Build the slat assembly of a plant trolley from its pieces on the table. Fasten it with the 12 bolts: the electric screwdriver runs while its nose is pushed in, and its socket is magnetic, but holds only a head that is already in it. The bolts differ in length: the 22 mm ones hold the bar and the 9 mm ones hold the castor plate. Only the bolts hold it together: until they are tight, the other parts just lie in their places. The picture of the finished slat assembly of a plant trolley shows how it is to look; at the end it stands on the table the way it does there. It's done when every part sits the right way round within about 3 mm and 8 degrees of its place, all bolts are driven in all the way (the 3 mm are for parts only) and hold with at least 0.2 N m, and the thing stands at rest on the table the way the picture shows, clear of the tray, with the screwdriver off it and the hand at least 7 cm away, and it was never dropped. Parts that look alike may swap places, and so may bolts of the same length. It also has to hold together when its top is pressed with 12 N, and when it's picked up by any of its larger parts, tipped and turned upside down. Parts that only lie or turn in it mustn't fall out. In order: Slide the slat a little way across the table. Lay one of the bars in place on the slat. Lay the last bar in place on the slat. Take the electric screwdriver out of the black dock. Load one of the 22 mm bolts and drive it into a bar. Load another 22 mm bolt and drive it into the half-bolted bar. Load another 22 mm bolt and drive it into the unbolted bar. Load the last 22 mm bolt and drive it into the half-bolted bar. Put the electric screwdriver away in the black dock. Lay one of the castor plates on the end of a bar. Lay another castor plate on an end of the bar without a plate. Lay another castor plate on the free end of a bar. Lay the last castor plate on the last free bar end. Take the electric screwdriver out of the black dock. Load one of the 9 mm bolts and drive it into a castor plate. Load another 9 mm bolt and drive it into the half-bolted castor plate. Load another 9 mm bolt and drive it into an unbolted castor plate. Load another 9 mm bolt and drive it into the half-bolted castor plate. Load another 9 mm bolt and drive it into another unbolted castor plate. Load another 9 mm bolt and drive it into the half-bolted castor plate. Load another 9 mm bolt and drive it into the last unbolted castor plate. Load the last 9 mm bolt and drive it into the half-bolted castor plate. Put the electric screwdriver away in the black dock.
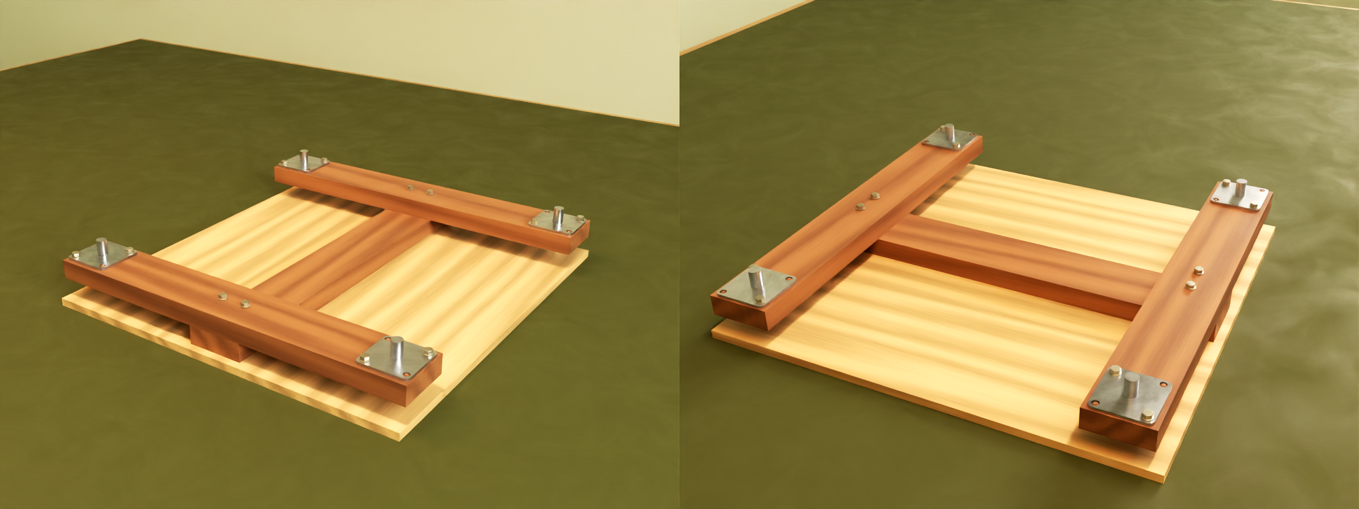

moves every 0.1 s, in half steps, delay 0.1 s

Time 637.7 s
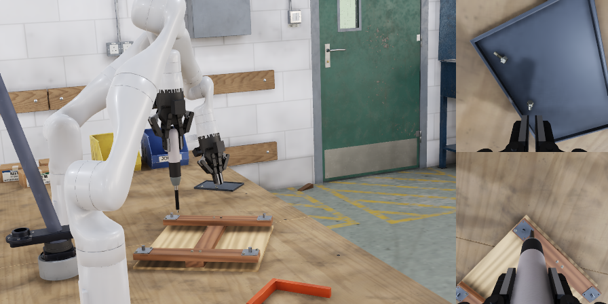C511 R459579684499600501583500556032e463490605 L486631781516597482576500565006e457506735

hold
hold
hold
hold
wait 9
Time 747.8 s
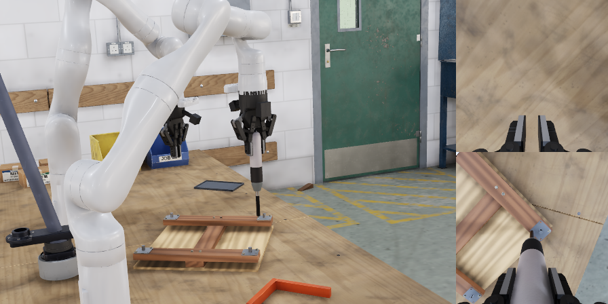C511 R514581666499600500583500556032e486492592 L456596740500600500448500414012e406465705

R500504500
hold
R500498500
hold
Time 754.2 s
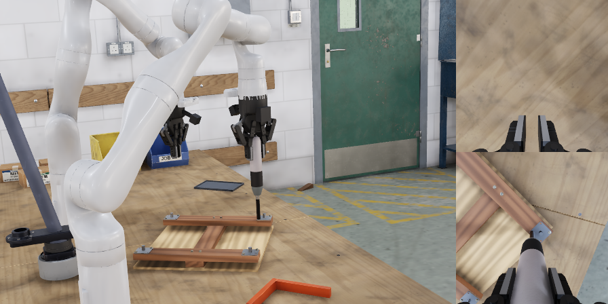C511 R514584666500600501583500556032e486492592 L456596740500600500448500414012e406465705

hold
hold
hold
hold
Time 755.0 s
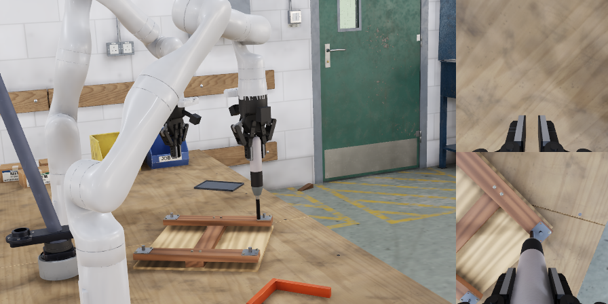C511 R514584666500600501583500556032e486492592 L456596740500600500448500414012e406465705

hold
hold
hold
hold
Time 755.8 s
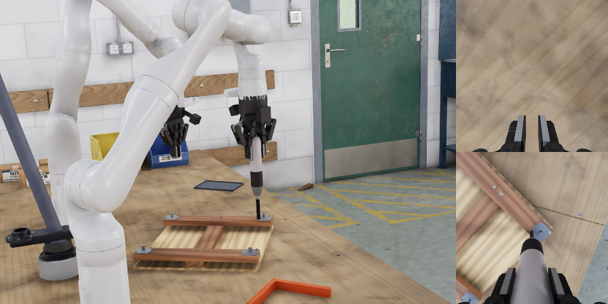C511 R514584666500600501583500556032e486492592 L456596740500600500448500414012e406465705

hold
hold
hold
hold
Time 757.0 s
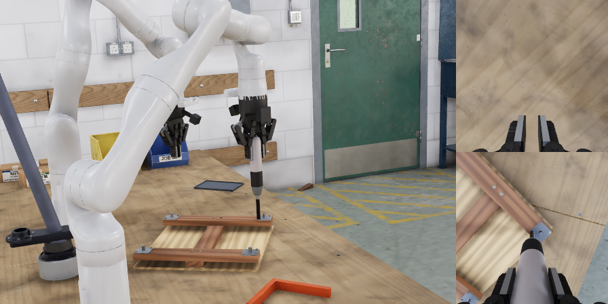C511 R514584666500600501583500556032e486492592 L456596740500600500448500414012e406465705

hold
hold
hold
hold
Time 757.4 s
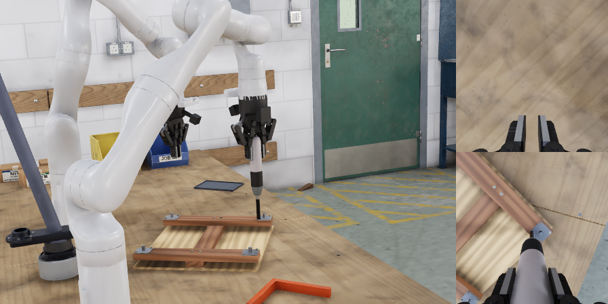C511 R514584666500600501583500556032e486492592 L456596740500600500448500414012e406465705

hold
hold
hold
hold
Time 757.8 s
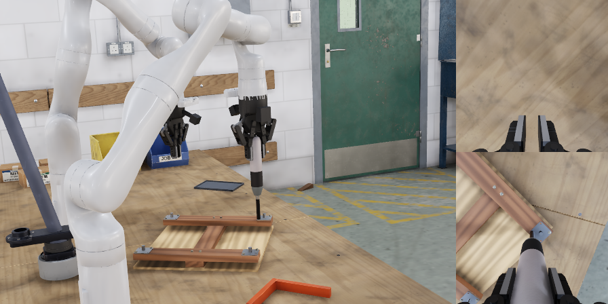C511 R514584666500600501583500556032e486492592 L456596740500600500448500414012e406465705

hold
hold
hold
hold
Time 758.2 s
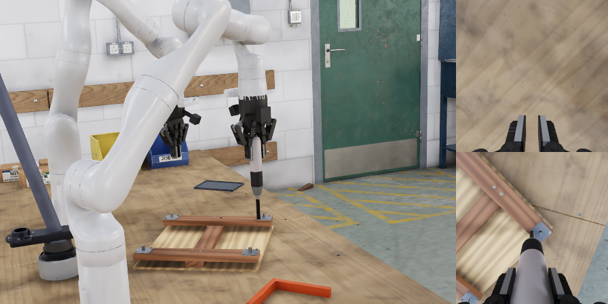C511 R514584666500600501583500556032e486492592 L456596740500600500448500414012e406465705

hold
hold
hold
hold
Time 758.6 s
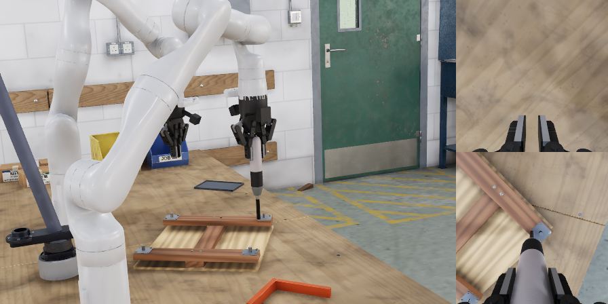C511 R514584666500600501583500556032e486492592 L456596740500600500448500414012e406465705

hold
hold
hold
hold
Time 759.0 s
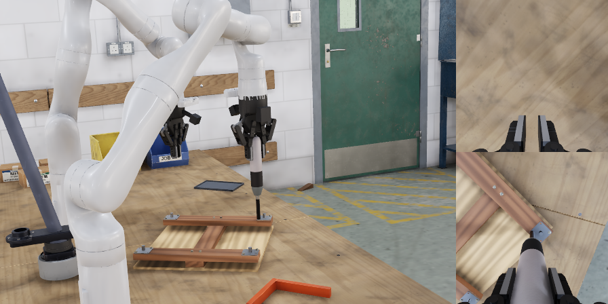C511 R514584666500600501583500556032e486492592 L456596740500600500448500414012e406465705

hold
hold
hold
hold
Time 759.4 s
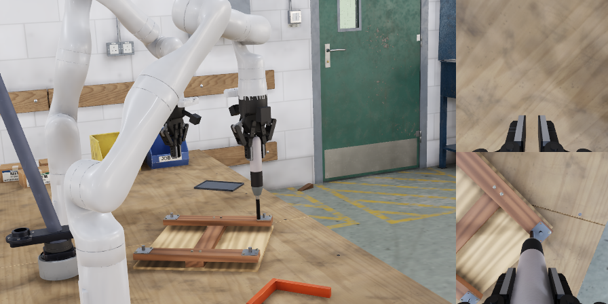C511 R514584666500600501583500556032e486492592 L456596740500600500448500414012e406465705

hold
hold
hold
hold
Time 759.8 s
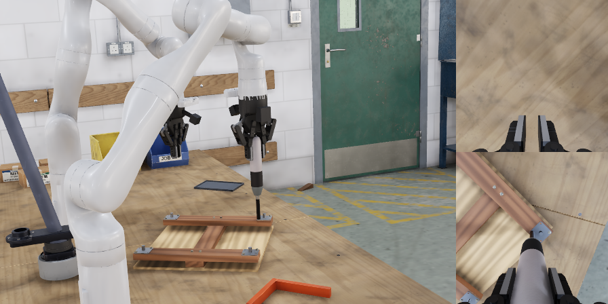C511 R514584666500600501583500556032e486492592 L456596740500600500448500414012e406465705

hold
hold
hold
hold
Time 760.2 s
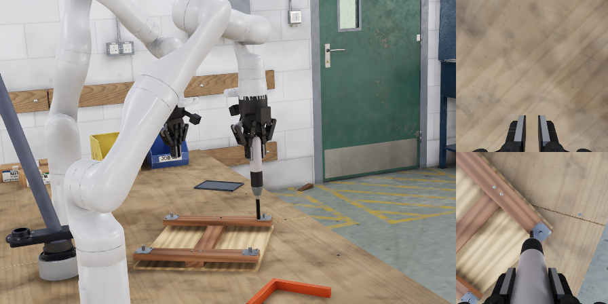C511 R514584666500600501583500556032e486492592 L456596740500600500448500414012e406465705

hold
hold
hold
hold
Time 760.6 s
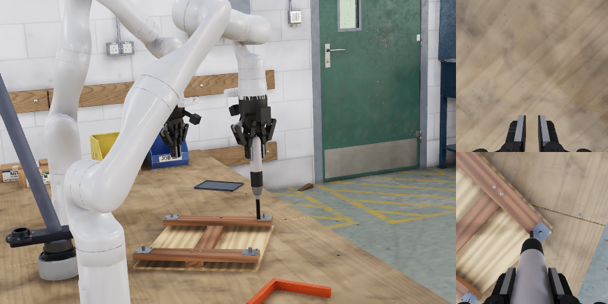C511 R514584666500600501583500556032e486492592 L456596740500600500448500414012e406465705

hold
hold
hold
hold
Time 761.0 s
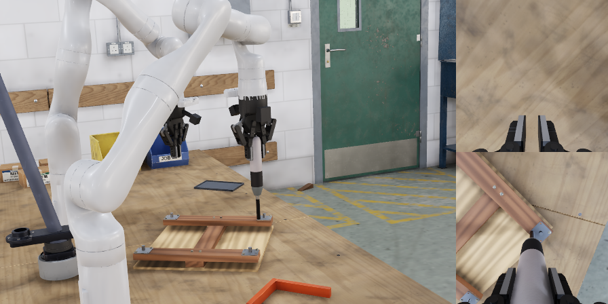C511 R514584666500600501583500556032e486492592 L456596740500600500448500414012e406465705

hold
hold
hold
hold
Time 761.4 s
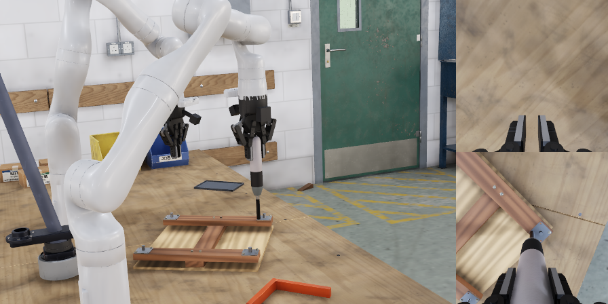C511 R514584666500600501583500556032e486492592 L456596740500600500448500414012e406465705

hold
hold
hold
hold
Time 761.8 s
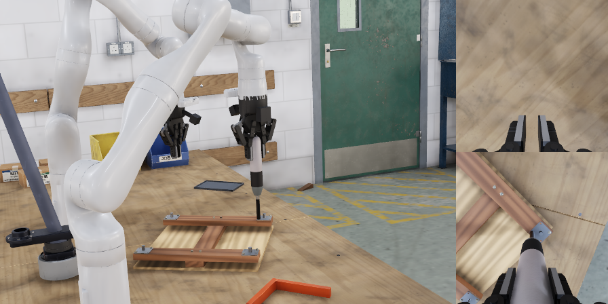C511 R514584666500600501583500556032e486492592 L456596740500600500448500414012e406465705

hold
hold
hold
hold
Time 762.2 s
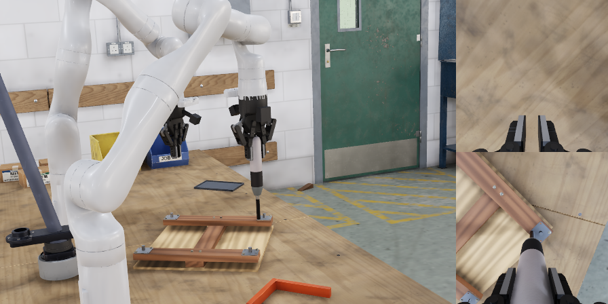C511 R514584666500600501583500556032e486492592 L456596740500600500448500414012e406465705

hold
hold
hold
hold
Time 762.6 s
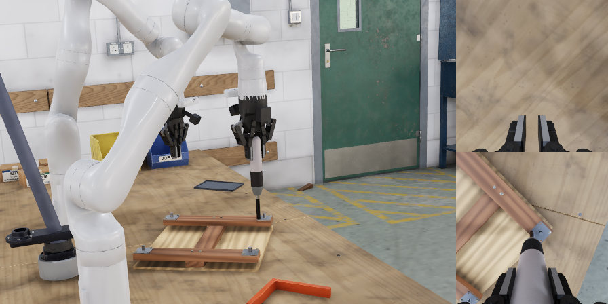C511 R514584666500600501583500556032e486492592 L456596740500600500448500414012e406465705

hold
hold
hold
hold
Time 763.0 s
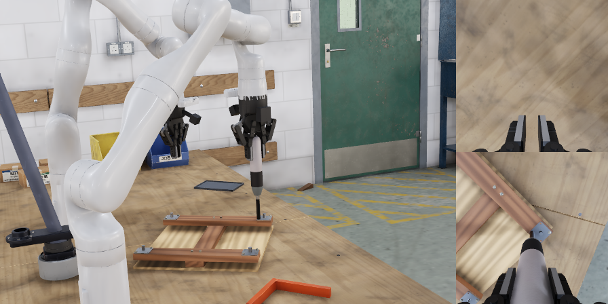C511 R514584666500600501583500556032e486492592 L456596740500600500448500414012e406465705

hold
hold
hold
hold
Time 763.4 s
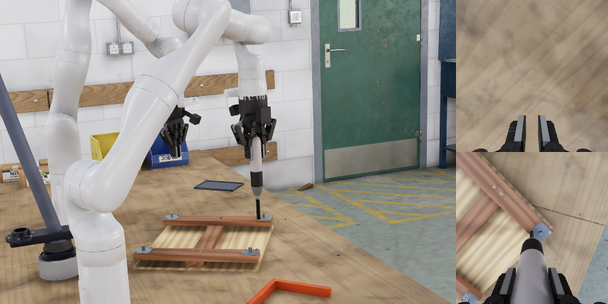C511 R514584666500600501583500556032e486492592 L456596740500600500448500414012e406465705

hold
hold
hold
hold
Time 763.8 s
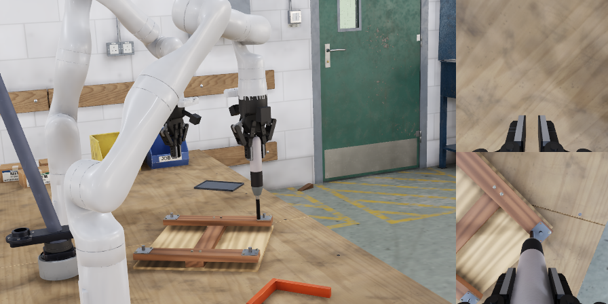C511 R514584666500600501583500556032e486492592 L456596740500600500448500414012e406465705

hold
hold
hold
hold
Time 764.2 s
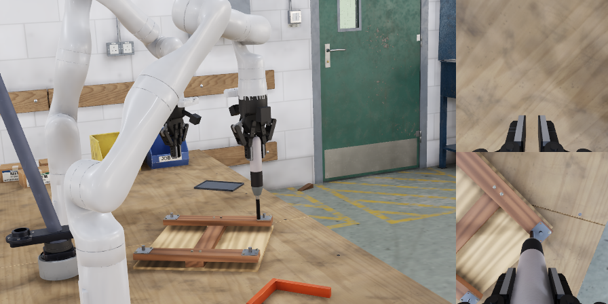C511 R514584666500600501583500556032e486492592 L456596740500600500448500414012e406465705

hold
hold
hold
hold
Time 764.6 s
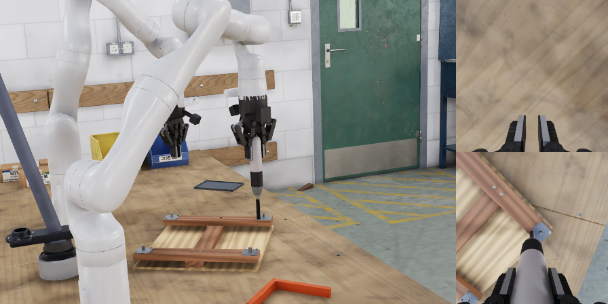C511 R514584666500600501583500556032e486492592 L456596740500600500448500414012e406465705

hold
hold
hold
hold
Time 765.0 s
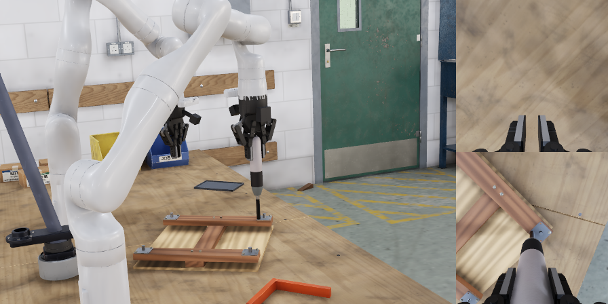C511 R514584666500600501583500556032e486492592 L456596740500600500448500414012e406465705

hold
hold
hold
hold
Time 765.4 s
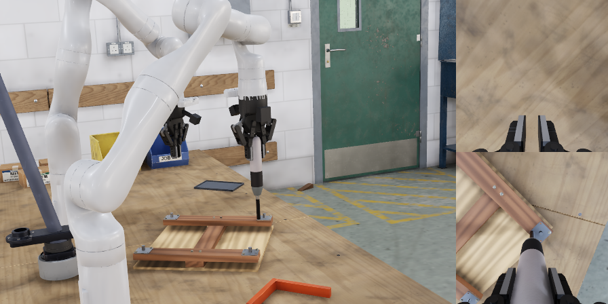C511 R514584666500600501583500556032e486492592 L456596740500600500448500414012e406465705

hold
hold
hold
hold
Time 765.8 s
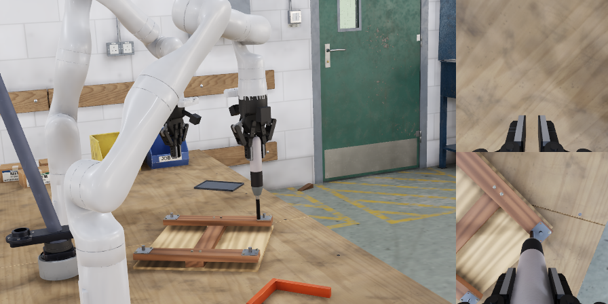C511 R514584666500600501583500556032e486492592 L456596740500600500448500414012e406465705

hold
hold
hold
hold
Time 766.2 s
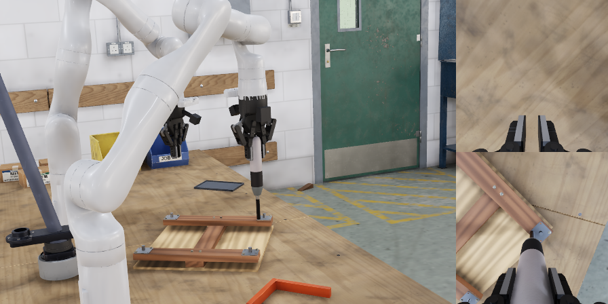C511 R514584666500600501583500556032e486492592 L456596740500600500448500414012e406465705

hold
hold
hold
hold
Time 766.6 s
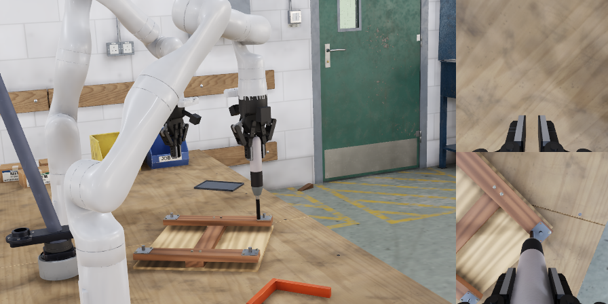C511 R514584666500600501583500556032e486492592 L456596740500600500448500414012e406465705

hold
hold
hold
hold
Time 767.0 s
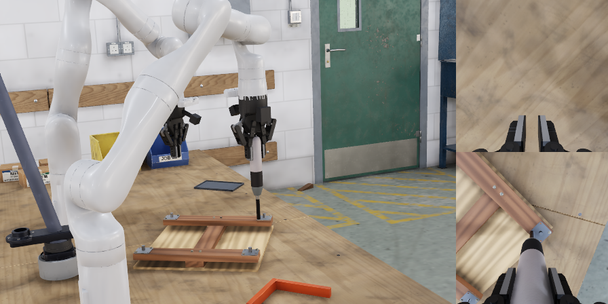C511 R514584666500600501583500556032e486492592 L456596740500600500448500414012e406465705

hold
hold
hold
hold
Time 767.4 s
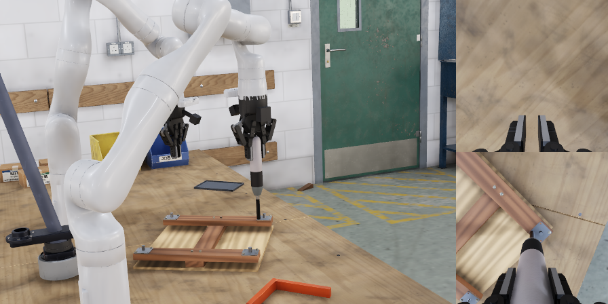C511 R514584666500600501583500556032e486492592 L456596740500600500448500414012e406465705

hold
hold
hold
hold
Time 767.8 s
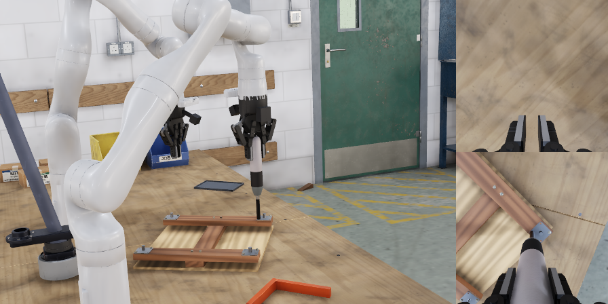C511 R514584666500600501583500556032e486492592 L456596740500600500448500414012e406465705

hold
hold
hold
hold
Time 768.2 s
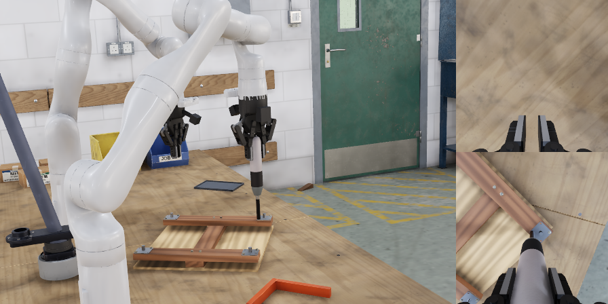C511 R514584666500600501583500556032e486492592 L456596740500600500448500414012e406465705

hold
hold
hold
hold
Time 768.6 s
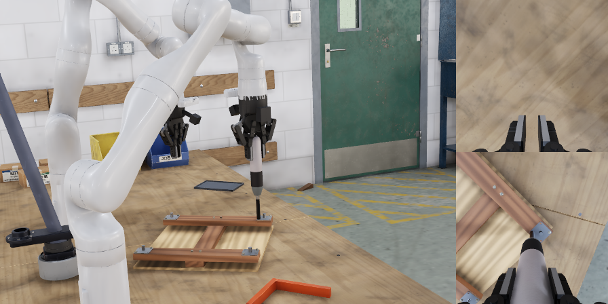C511 R514584666500600501583500556032e486492592 L456596740500600500448500414012e406465705

hold
hold
hold
hold
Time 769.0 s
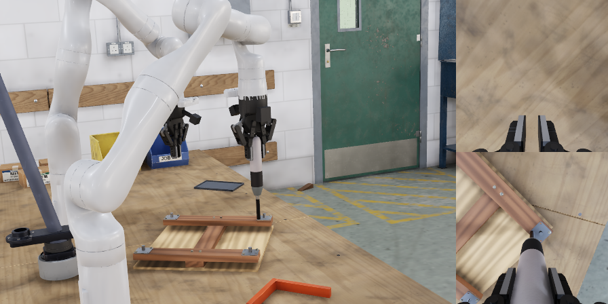C511 R514584666500600501583500556032e486492592 L456596740500600500448500414012e406465705

hold
hold
hold
hold
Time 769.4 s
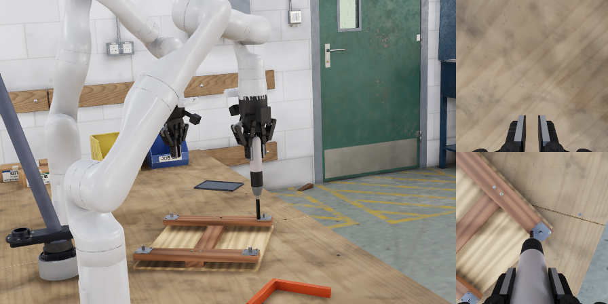C511 R514584666500600501583500556032e486492592 L456596740500600500448500414012e406465705

hold
hold
hold
hold
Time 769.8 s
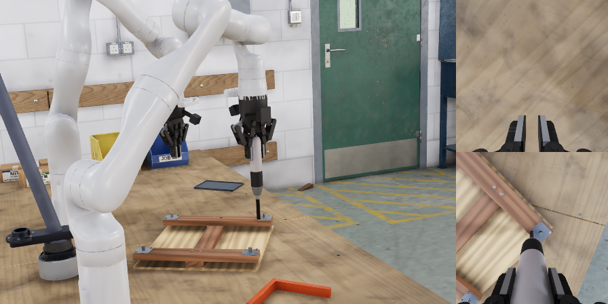C511 R514584666500600501583500556032e486492592 L456596740500600500448500414012e406465705

hold
hold
hold
hold
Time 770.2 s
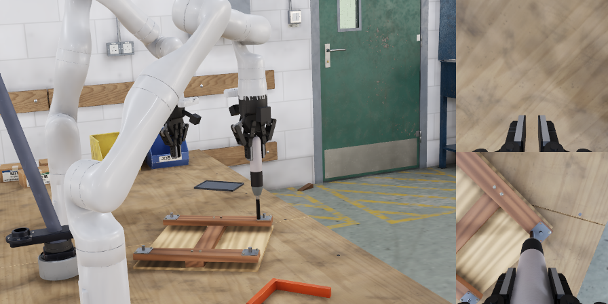C511 R514584666500600501583500556032e486492592 L456596740500600500448500414012e406465705

hold
hold
hold
hold
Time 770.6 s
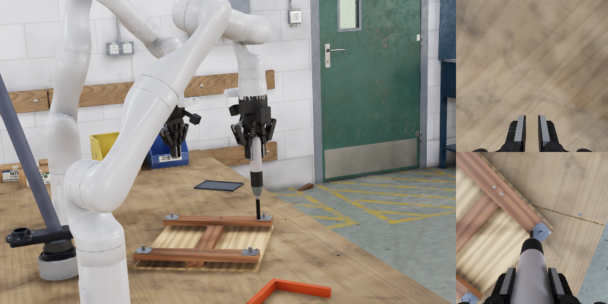C511 R514584666500600501583500556032e486492592 L456596740500600500448500414012e406465705

hold
hold
hold
hold
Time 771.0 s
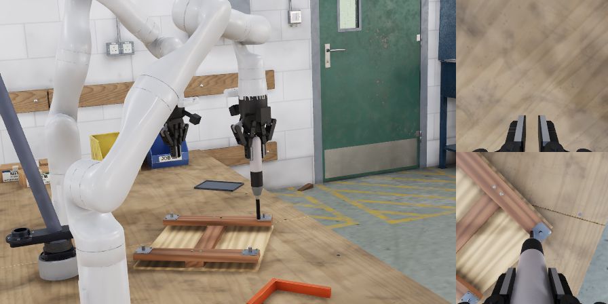C511 R514584666500600501583500556032e486492592 L456596740500600500448500414012e406465705

hold
hold
hold
hold
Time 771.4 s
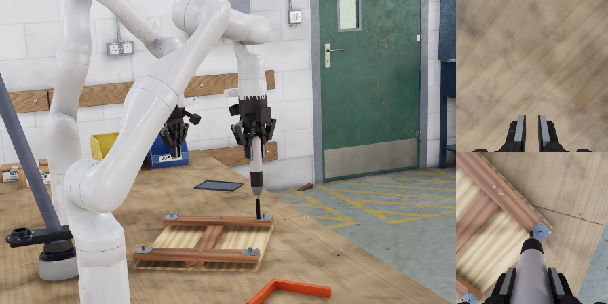C511 R514584666500600501583500556032e486492592 L456596740500600500448500414012e406465705

hold
hold
hold
hold
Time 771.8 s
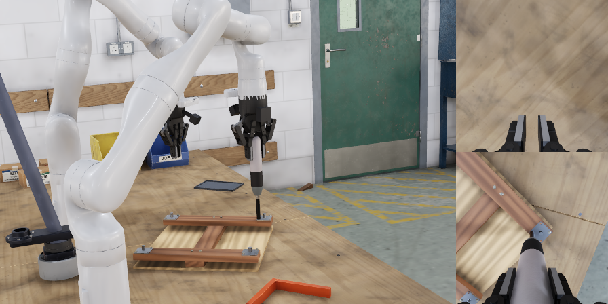C511 R514584666500600501583500556032e486492592 L456596740500600500448500414012e406465705

hold
hold
hold
hold
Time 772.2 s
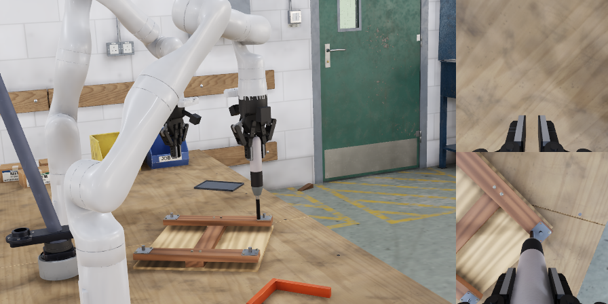C511 R514584666500600501583500556032e486492592 L456596740500600500448500414012e406465705

hold
hold
hold
hold
